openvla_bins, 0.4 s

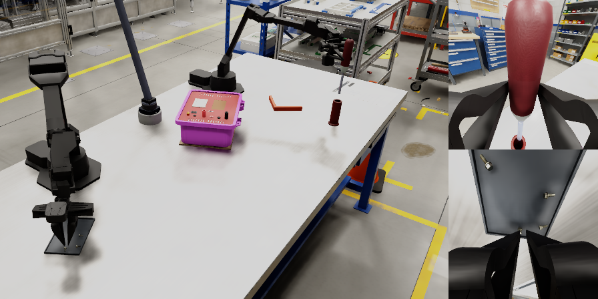R -429 250 1153, -2 97 23, 98 -2 18, 8. L 490 -364 1711, 23 71 -66, -97 9 -24, 35. Camera 852, 3 -86 -52

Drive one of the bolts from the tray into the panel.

125 131 123 119 158 134 30 128 128 128 128 128 128 96
